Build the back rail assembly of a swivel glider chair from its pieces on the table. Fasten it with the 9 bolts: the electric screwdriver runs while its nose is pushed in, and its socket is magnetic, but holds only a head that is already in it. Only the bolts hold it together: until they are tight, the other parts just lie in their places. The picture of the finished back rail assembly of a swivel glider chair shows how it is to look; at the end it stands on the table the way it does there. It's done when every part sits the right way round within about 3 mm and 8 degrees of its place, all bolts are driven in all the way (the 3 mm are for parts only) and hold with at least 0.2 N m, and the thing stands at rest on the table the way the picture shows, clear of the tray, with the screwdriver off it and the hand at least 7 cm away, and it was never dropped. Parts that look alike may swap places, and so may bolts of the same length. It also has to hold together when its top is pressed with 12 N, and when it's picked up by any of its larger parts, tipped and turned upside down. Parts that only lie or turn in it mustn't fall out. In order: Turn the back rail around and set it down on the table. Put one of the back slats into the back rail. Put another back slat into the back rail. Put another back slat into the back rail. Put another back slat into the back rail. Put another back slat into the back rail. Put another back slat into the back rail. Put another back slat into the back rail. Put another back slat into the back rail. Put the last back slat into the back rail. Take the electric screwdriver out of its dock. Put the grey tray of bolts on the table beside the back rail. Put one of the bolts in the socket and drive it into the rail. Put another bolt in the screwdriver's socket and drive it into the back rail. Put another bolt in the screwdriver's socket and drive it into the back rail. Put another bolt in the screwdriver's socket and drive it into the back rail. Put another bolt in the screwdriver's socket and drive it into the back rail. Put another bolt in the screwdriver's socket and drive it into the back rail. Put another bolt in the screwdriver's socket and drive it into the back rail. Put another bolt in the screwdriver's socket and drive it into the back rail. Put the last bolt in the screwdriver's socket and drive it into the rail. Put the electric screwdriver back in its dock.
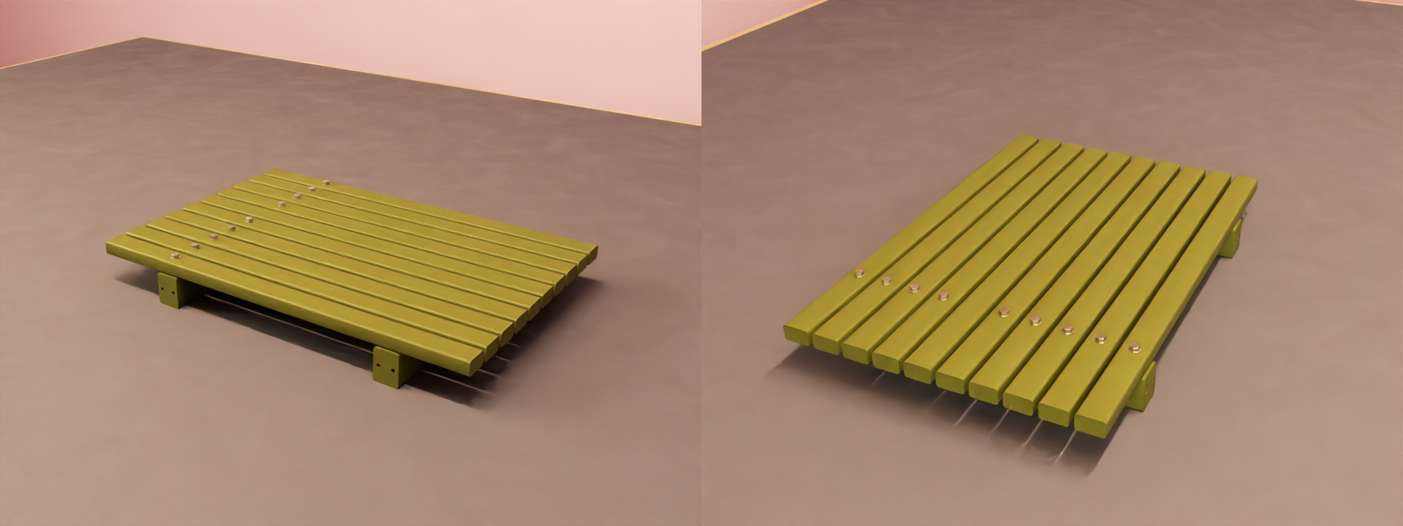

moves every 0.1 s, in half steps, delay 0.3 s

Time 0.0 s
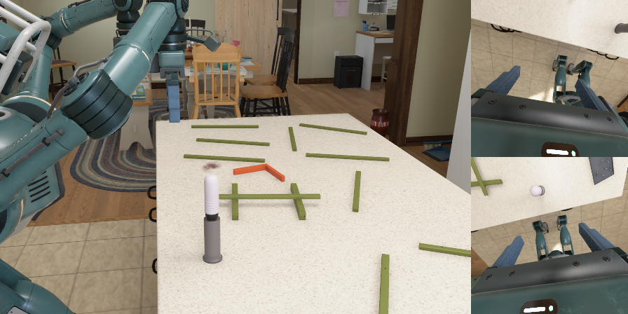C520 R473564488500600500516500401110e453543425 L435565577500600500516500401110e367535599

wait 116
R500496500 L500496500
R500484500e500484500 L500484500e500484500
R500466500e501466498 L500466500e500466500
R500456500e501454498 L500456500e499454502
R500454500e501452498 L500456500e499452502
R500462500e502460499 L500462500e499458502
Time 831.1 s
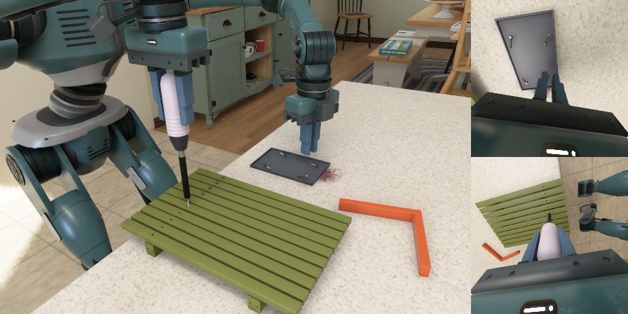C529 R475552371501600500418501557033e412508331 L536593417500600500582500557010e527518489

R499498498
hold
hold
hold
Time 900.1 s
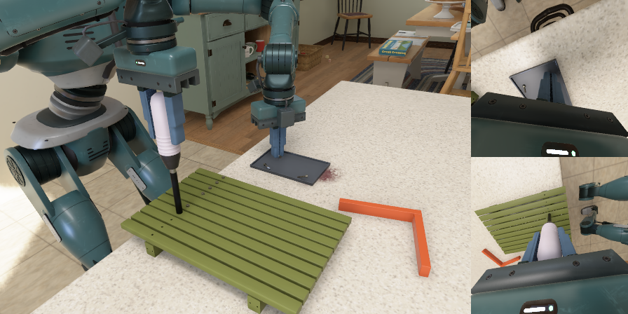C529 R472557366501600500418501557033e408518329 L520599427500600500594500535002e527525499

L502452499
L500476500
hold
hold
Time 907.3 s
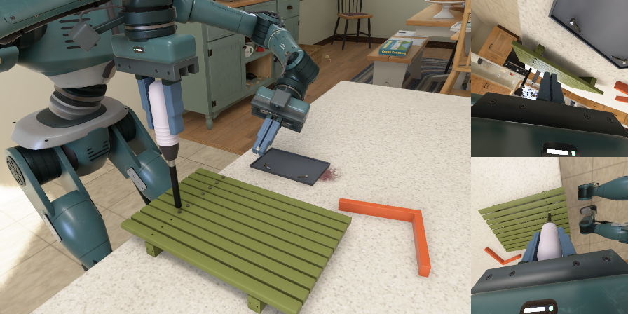C529 R472552366501600500418501557033e408515329 L506582398450550429587523456002e520546511

R566462547e569466541 L477484465472504500500
R574464552e568454551 L482486473486502499500
R573466551500500500500 L489488485
R564468544 L495490496
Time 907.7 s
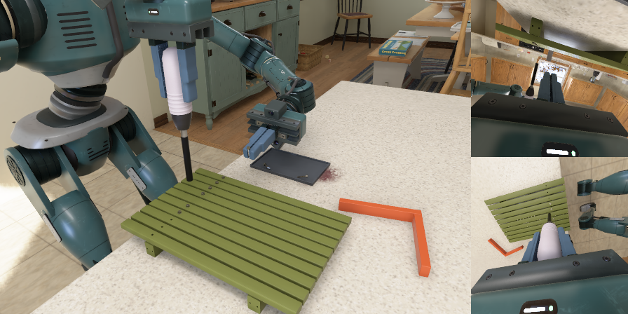C529 R479542371501600500418500557033e416504334 L502578388444517419582504443002e513562505

R551476533e544480541
R533486522 L498498501
R515494510
hold
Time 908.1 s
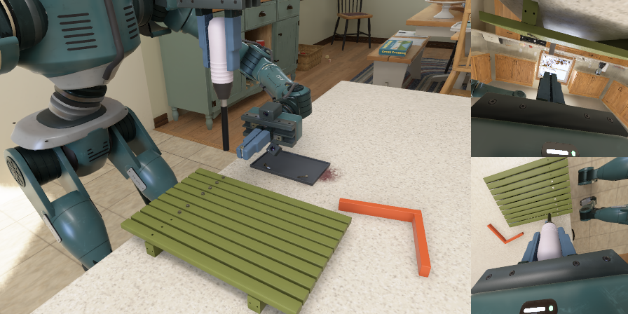C529 R494535382500600500418500557033e431497346 L499575385443512419582500443002e512564502

R500498500
L500500500
hold
R500498500
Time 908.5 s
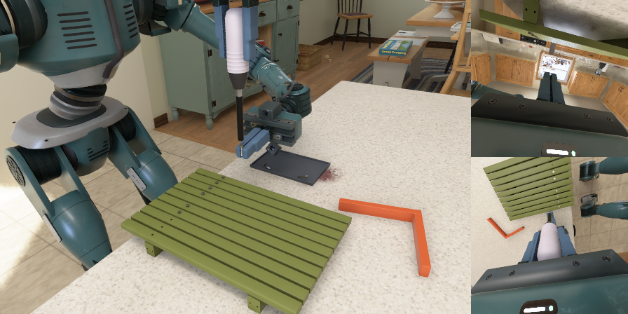C529 R499533385500600500418500557033e435495349 L499575385443512419582500442002e512564502

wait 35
L500498500
L500494500
L498490501
L499490503
L501490502
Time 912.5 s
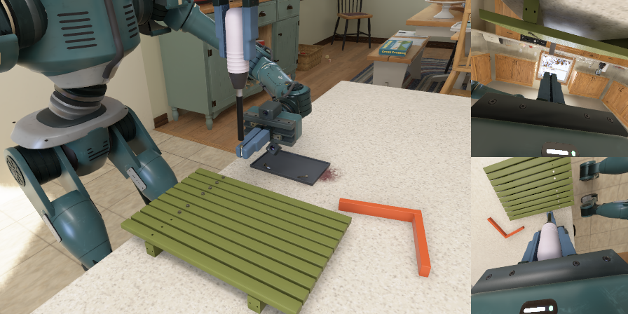C529 R499533385500600500418500557033e435495349 L499574385443512419582500442002e512564502

L500492500
L500494500
L500494500
L500492500
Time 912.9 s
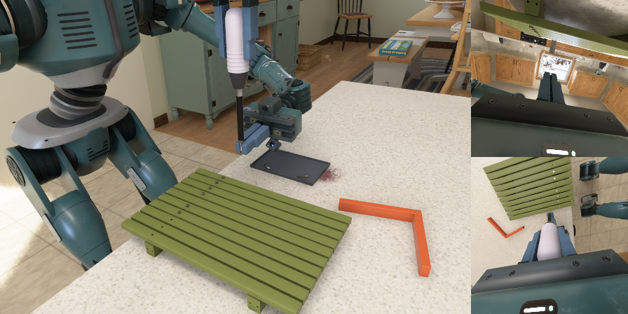C529 R499533385500600500418500557033e435495349 L499572385443512419582500442002e512563503

L500490500
R500500500 L500500500
hold
hold
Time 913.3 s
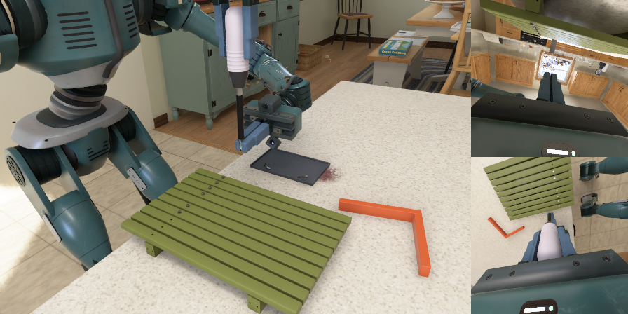C529 R499533385500600500418500557033e435495349 L499571385443513419582500442002e513562503

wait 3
L500498500
L501492502
L501488502
L502486499
L502486499
